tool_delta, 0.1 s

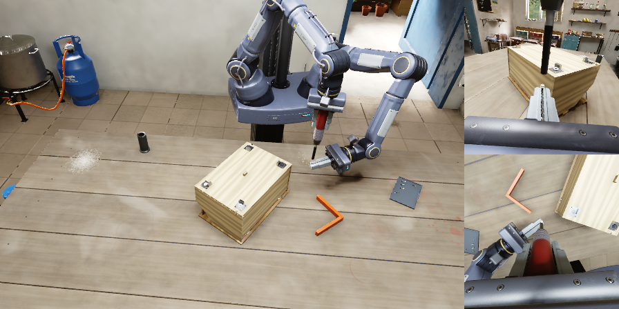R 301 683 906, 0 100 1, -97 0 26, 32. L 311 875 909, -95 16 -26, -26 0 97, 2. Base. Camera 1033, 1 67 74, 100 -1 0

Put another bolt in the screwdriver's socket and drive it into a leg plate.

R500501512499500500490 L500500500500500500498
